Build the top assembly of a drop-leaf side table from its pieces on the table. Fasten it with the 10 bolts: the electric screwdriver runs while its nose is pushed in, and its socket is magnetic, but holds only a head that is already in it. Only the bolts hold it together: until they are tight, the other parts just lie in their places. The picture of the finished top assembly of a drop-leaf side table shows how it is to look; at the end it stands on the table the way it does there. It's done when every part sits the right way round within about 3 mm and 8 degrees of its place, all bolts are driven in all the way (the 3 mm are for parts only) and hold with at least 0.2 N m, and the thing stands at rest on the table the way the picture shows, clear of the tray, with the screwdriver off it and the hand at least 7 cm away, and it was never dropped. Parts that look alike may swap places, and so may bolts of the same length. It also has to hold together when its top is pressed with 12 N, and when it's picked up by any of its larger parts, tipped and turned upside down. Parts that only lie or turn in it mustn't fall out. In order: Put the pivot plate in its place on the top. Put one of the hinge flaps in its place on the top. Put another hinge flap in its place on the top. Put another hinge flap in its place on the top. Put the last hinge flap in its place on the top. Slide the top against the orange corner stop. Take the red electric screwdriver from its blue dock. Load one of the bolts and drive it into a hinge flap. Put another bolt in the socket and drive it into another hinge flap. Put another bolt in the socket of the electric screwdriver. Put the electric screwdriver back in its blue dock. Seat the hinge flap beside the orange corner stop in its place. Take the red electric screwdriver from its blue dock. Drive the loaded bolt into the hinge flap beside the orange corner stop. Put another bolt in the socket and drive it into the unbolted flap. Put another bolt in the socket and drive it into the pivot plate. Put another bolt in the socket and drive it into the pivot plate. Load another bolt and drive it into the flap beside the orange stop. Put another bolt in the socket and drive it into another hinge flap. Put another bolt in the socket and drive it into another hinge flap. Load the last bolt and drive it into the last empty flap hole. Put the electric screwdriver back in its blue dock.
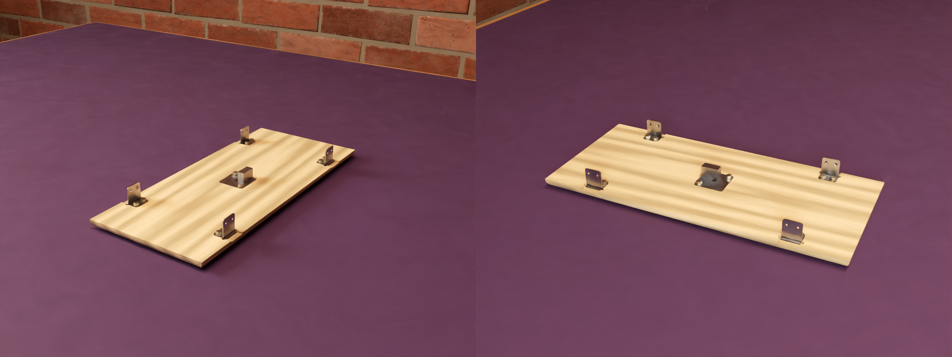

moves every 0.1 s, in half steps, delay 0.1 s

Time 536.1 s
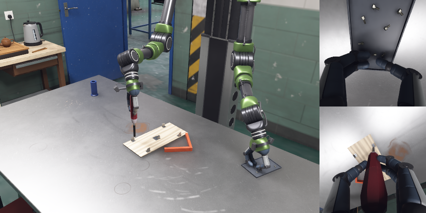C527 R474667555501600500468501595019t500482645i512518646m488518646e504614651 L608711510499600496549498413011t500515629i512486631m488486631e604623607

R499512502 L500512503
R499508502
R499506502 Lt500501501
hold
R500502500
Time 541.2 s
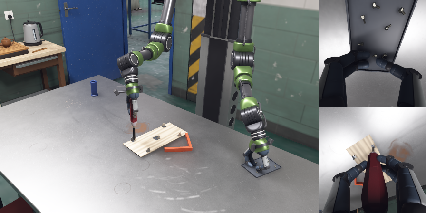C527 R473671556501600499468501595019t500482645i512518646m488518646e504613651 L607712510499600496549497413012t500515630i512486631m488486631e604623606

hold
R507496498
R506498502
hold
R502498504
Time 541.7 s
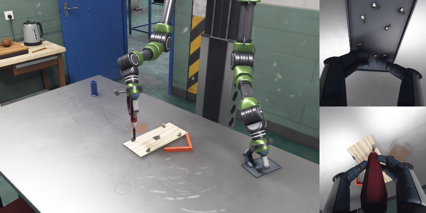C527 R474671555501600499468501595019t500482645i512518646m488518646e504613651 L607712510499600496549497413012t500515630i512486630m488486631e604623606

R499498502
hold
hold
hold
hold
hold
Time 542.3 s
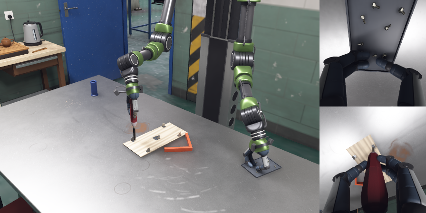C527 R473671555501600499468501595019t500482645i512518646m488518646e504613651 L607712510499600496549497413012t500515630i512486630m488486631e604623606

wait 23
R502496501 Lt500497501i500504500m500505500
R502492501 Lt500495500
R502490501 Lt500495500i500504500m500505500
Lt500495500i500505500m500505500
Lt500496501m500505500
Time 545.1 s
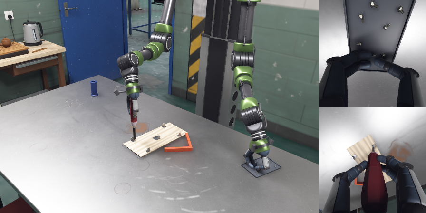C527 R473671555501600500468501595019t500482645i512518646m488518646e504613651 L608712509499600496549497413002t500510629i512490630m488491631e604623606

R500496503 Lt500496501i500504501
Lt500501501i500500501m500501500
Lt500499500i500501500m500502499
Lt500497499i500503499m500504498
Lt500496498i500503499
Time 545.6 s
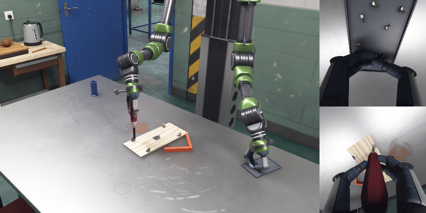C527 R473670555501600500468501595019t500482645i512518646m488518646e504613651 L607712509499600496549497413000t500506628i512494630m488495630e604623606

L502504507i500503499
L503498505t500497499m500503498
L503492505
L503484505
L502478504i500503499m500503499
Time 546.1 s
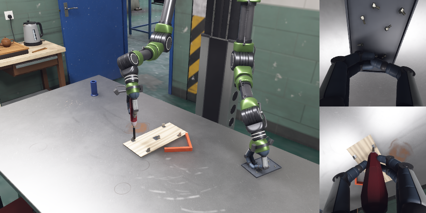C527 R473670555501600500468501595019t500482645i512518646m488518646e504613651 L608712510499600496549498413000t500504627i512495630m488497630e604623606

L502472504
L502470504
L500478503
hold
hold
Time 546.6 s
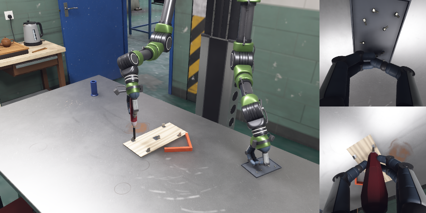C527 R473670555501600500468501595019t500482645i512518646m488518646e504613651 L608707510498600496549497413000t500504627i512496630m488497630e604623609

Lt500499500i500501499
hold
hold
hold
hold
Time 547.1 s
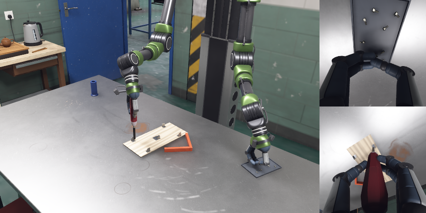C527 R473670555501600500468501595019t500482645i512518646m488518646e504613651 L608707510498600496549498413000t500504628i512496630m488497630e604623609

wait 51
R500498503
R500500503
hold
R500500503
R500500503
hold
hold
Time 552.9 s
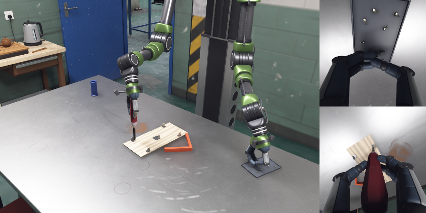C527 R473671555501600500468501595019t500482645i512518646m488518646e504613651 L608707510498600496549498413000t500504628i512496630m488497630e604623609

hold
R502498501
R503498503
R502498504
R500498506
R499496507
R498496506
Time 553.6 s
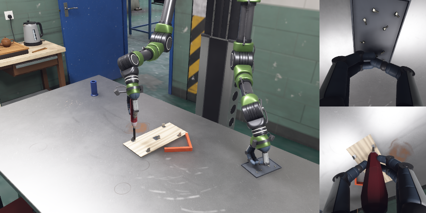C527 R474671555501600499468501595019t500482645i512518646m488518646e504613651 L608707510498600496549498413000t500504628i512496630m488497630e604623609

R496498502
hold
R500496497
hold
R506496500
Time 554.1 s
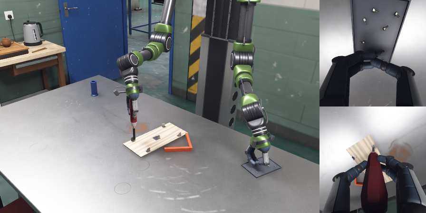C527 R473671555501600500468501595019t500482645i512518646m488518646e504613651 L608707510498600496549498413000t500504628i512496630m488497630e604623609

R505498504
R505498507
R500498506
hold
hold
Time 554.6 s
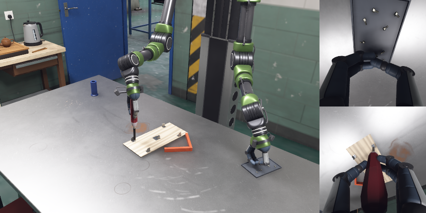C527 R474672556501600500468501595019t500482645i512518646m488518646e504614651 L608707510498600496549498413000t500504628i512496630m488497630e604623609

R499496502
R499496502
hold
hold
hold
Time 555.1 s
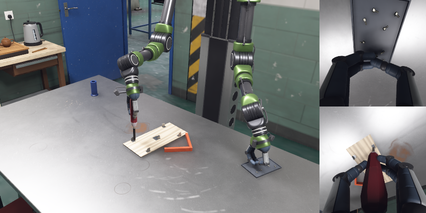C527 R473672555501600500468501595019t500482645i512518646m488518646e504613651 L608707510498600496549498413000t500504628i512496630m488497630e604623609

hold
hold
hold
hold
hold
hold
hold
hold
hold
hold
Ri500485494
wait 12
R503498503
hold
hold
R502498504
hold
hold
R499496502
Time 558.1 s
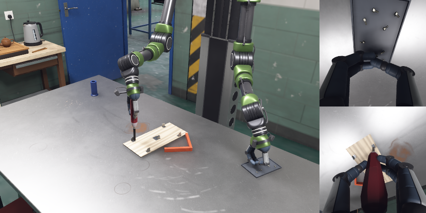C527 R474672556501600500468501595019t500482645i512518646m488518646e504614651 L608707510498600496549498413000t500504628i512496630m488497630e604623609

hold
R499498502
hold
hold
hold
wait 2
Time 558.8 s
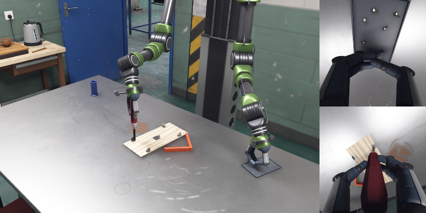C527 R474672555501600500468501595019t500482645i512518646m488518646e504613651 L608707510498600496549498413000t500504628i512496630m488497630e604623609

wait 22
R500498503
R500500503
R500504503
R500504503
R500506503
R499508504
hold
R499508504
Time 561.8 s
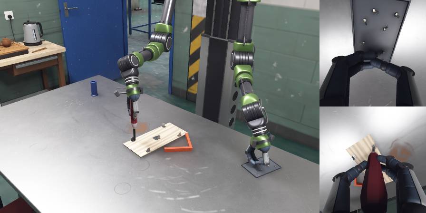C527 R474673555501600499468501595019t500482645i512518645m488518645e504613651 L608707510498600496549498413000t500504628i512496630m488497630e604623609

hold
R500508506
R502508504
hold
R502508504
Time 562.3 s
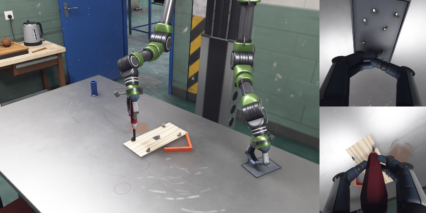C527 R473673555501600499468501595019t500482645i512518645m488518645e504613651 L608707510498600496549498413000t500504628i512496630m488497630e604623609

hold
R502510504
hold
R500510503
hold
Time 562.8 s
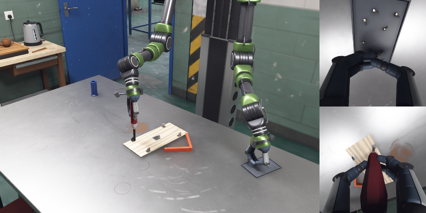C527 R474674555501600499468501595019t500482645i512518645m488518645e504613651 L608707510498600496549498413000t500504628i512496630m488497630e604623609

R499510504
hold
R500510506
hold
hold
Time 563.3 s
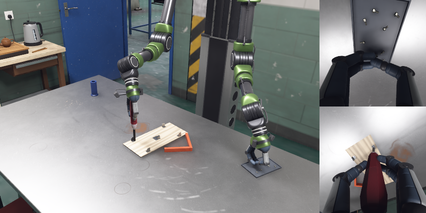C527 R473674555501600499468501595019t500482645i512518645m488518645e504613650 L608707510498600496549498413000t500504628i512496630m488497630e604623608

R500510506
hold
hold
hold
hold
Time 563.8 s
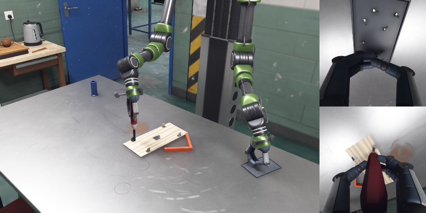C527 R473674555501600499468501595019t500482645i512518645m488518645e504613650 L608707510498600496549498413000t500504628i512496630m488497630e604623608

hold
hold
hold
hold
hold
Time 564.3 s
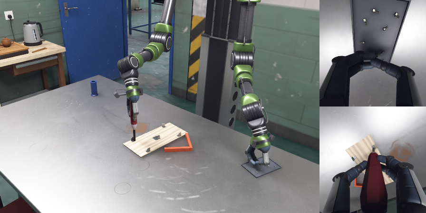C527 R473674555501600499468501595019t500482645i512518645m488518645e504613651 L608707510498600496549498413000t500504628i512496630m488497630e604623609

hold
hold
hold
hold
hold
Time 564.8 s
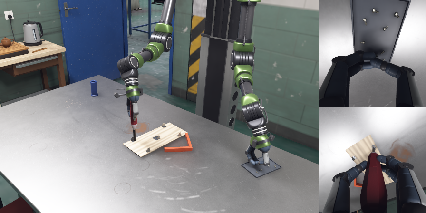C527 R473674555501600499468501595019t500482645i512518645m488518645e504613651 L608707510498600496549498413000t500504628i512496630m488497630e604623609

hold
hold
hold
hold
hold
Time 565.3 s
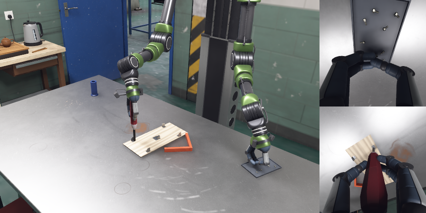C527 R473674555501600499468501595019t500482645i512518645m488518645e504613651 L608707510498600496549498413000t500504628i512496630m488497630e604623609

hold
hold
hold
hold
hold
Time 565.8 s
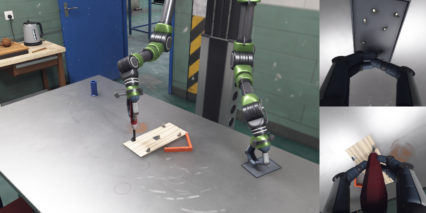C527 R473674555501600499468501595019t500482645i512518645m488518645e504613651 L608707510498600496549498413000t500504628i512496630m488497630e604623609

hold
hold
hold
hold
hold
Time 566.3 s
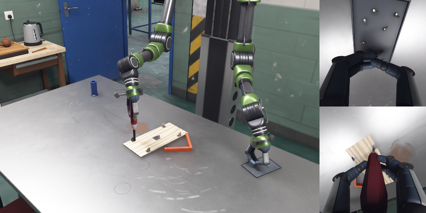C527 R473674555501600499468501595019t500482645i512518645m488518645e504613651 L608707510498600496549498413000t500504628i512496630m488497630e604623609

hold
hold
hold
hold
hold
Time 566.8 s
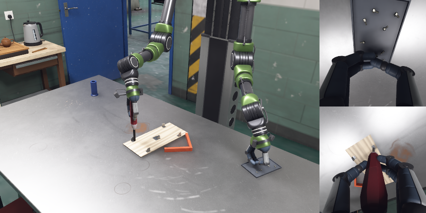C527 R473674555501600499468501595019t500482645i512518645m488518645e504613651 L608707510498600496549498413000t500504628i512496630m488497630e604623609

hold
hold
hold
hold
hold
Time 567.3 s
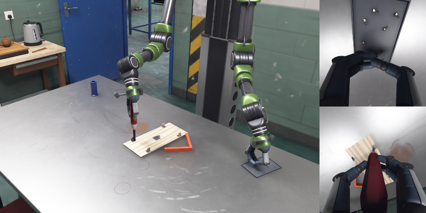C527 R473674555501600499468501595019t500482645i512518645m488518645e504613651 L608707510498600496549498413000t500504628i512496630m488497630e604623609

hold
hold
hold
hold
hold
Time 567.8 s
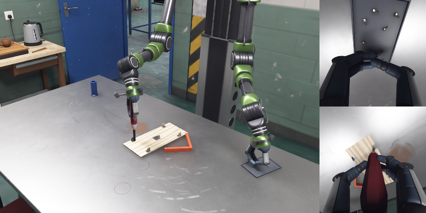C527 R473674555501600499468501595019t500482645i512518645m488518645e504613651 L608707510498600496549498413000t500504628i512496630m488497630e604623609

hold
hold
hold
hold
hold
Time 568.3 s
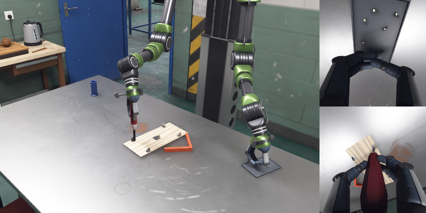C527 R473674555501600499468501595019t500482645i512518645m488518645e504613651 L608707510498600496549498413000t500504628i512496630m488497630e604623609

hold
hold
hold
hold
Ri500485495
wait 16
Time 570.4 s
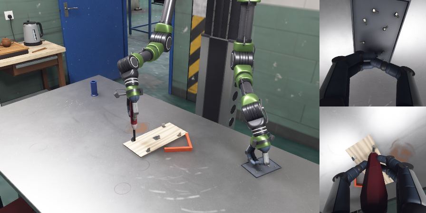C527 R473674555501600499468501595019t500482645i512518645m488518645e504613651 L608707510498600496549498413000t500504628i512496630m488497630e604623609

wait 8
R502508504
R502506504 L492498506500488503500
R505504504502500501500 L484496513499472507500
R507502501503500505500 L472496518501452511500
R511502499505500507500 L464494524503438515500
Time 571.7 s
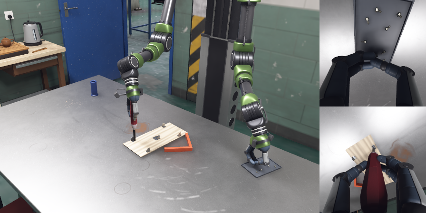C527 R473674555501600499468501595019t500482645i512518645m488518645e504613651 L607707511497600496553498415000t500504628i512496630m488497630e604623609

R515502495507500511500 L458494527504426520500
R519502493510500513500 L456492530506420521500
R526504488513500519500 L454492529509418521500
R530504486515500523500 L453492531510418522500
R536508483516500527500 L453494531513418522500
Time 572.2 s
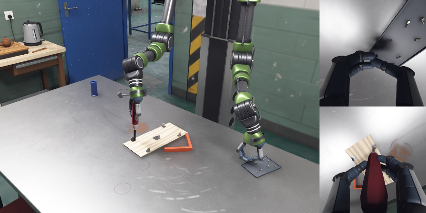C527 R476674553494600505468494595019t500482645i512518646m488518645e506613648 L598706516487599495586509450000t500504628i512496630m488497630e604623608

R536510483518500528500 L453496531515418523500
R537514481518500528500 L453496531517418523500
R538516483518500528500 L453496531520420523500
R538516483516500527500 L453496531522420524500
R536516486518500526500 L450496531525422524500
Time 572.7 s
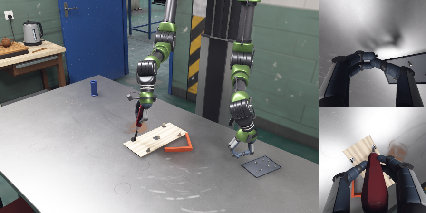C527 R483675549475596516471477593019t500482645i512518646m488518645e511609641 L589705522475597493597526505000t500504628i512496630m488497630e603623605

R529510488515500523500 L450496531526422525500
R523504491511500518500 L450494531527422523500
R519494493508498512500 L453494531529422525500
R516482493 L453492531532424524500
R516470493502498501500 L453492531533424526500
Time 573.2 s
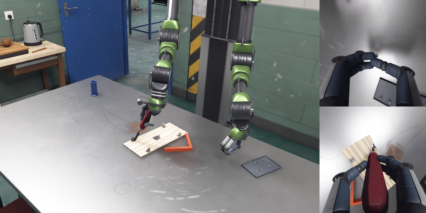C527 R488677546462589525475464590019t500482645i512518646m488518646e515605634 L578705527463593492574534559000t500504628i512496630m488497630e602622603

R515462495501498496500 L451492532535426527500m500503499
R522460495498494487500 L453494534536426525500
R527458496495492478500 L453494534538428527500
R535462499493488465500 L451496532540428527500
R543464499491484455500 L451496532542430528500
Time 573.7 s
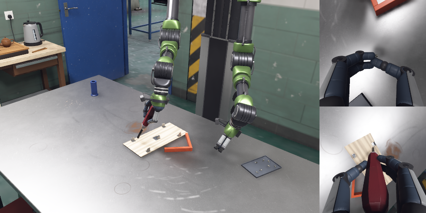C527 R492671545465591524471465589019t500482645i512518646m488518646e516605633 L569703533452587492528524593000t500504628i512496630m488497631e603622602

R549468497489480446500 L451494532543430526500
R556468496488478440500 L451494532546432526500
R559470495486478436500 L451494532548432527500t500498499
R562474498486476433500 L450494531548434527500t500497499i500502499m500504498
R562476498486476433500 L453494531550434527500t500497498
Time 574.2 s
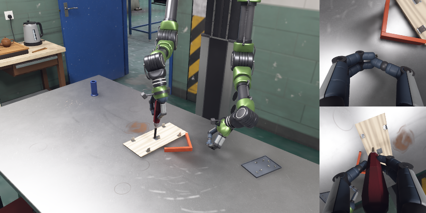C527 R503665544496599515451485586019t500482645i512518646m488518646e512606636 L559703538441581491478495597000t500504628i512496630m488497631e604623605

R562478498486476433500 L454494532550436527500t500498499m500503498
R558480497487480439500 L454494532550440527500i500501499
R551484496489482446500i500484494 L457492529549442526500t500500501i500500499m500501499
R544488498489486454500 L459488526544452522500t500499500i500501500m500503499
R537492500493488462500 L463484521537460518500i500501499
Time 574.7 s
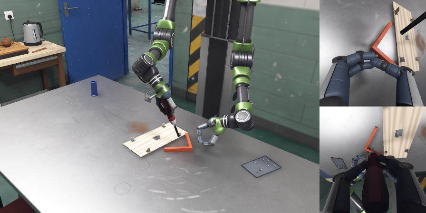C527 R515661543536593509439517577019t500482645i512518646m488518646e507605635 L549702544432573490444458572000t500504628i512497630m488497631e604623610

R528496501493492471500 L470482514525474514500t500498499
R521500503496494480500 L477482509515484510500
R515500505498496487500 L486484504506492505500
hold
Li500502499
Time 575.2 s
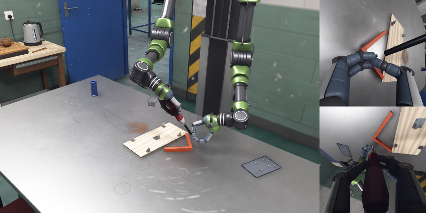C527 R521661542553584508439532572019t500482645i512518646m488518646e505603632 L543699546428568490437441551000t500504628i512496630m488497631e605623615

R500498503
hold
hold
hold
hold
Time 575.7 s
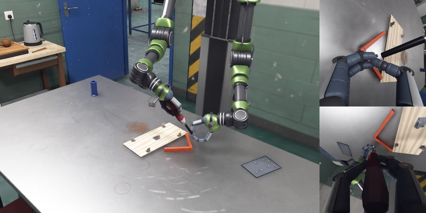C527 R522661542554584508439533572019t500482645i512518646m488518646e505602632 L543698546427568489437441551000t500504628i512497630m488497631e605623615

hold
hold
hold
hold
hold
hold
hold
hold
Rt500518493
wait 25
L500496503
L499492504
L499488504
L499486504
L500486503
hold
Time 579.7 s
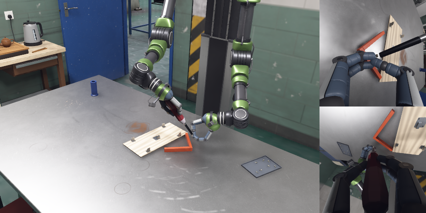C527 R522661542554584508439533572019t500482645i512518646m488518646e505602632 L543697546427568489437441551000t500504628i512497630m488497631e605623616

hold
hold
hold
hold
hold
hold
hold
L500498503
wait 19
Ri500483493
hold
hold
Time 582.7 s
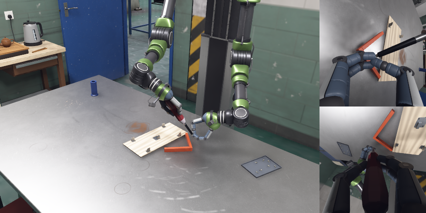C527 R522661542554584508439533572019t500482645i512518646m488518646e505602632 L543696547427568489437441551000t500504628i512497630m488497631e605623617

hold
R500496503497498500500
R502496504494494500500
R503496503494492500500
R503498503496492499500
hold
